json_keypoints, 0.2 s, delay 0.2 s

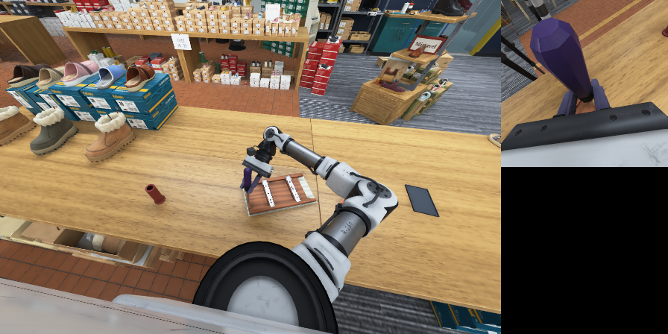R 595 82 147, -69 36 -62, 46 89 0, 27. Base. Head 9 50. Camera 246 12 697, 64 10 -77, 16 -99 0
{"arm": {"points": [678.8, 38.9, 222.0, 584.6, 60.9, 147.1, 606.2, 102.9, 147.3]}, "base": [0.0, 0.0, 0.000], "head": [0.156, 0.871]}

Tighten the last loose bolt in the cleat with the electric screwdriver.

{"arm": {"points": [678.5, 39.1, 218.8, 590.6, 73.0, 143.7, 599.8, 90.8, 143.7]}, "base": [0.0, -0.1, 0.000]}
